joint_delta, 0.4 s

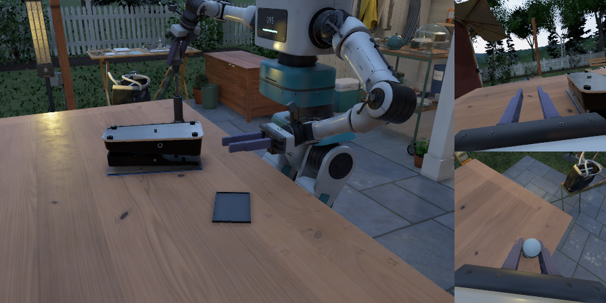R joints 116 83 -104 136 -109 106 -74, 368 -432 1019, 26 -44 -86, -85 -52 0, 37. L joints 26 66 -101 130 -73 -86 117, 393 259 902, 100 0 0, 0 -100 0, 40. Torso joints 362. Base. Camera 754 1157 1282, -34 -86 -38, -93 37 0

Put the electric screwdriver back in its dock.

R474513486508469475506463 B500500500
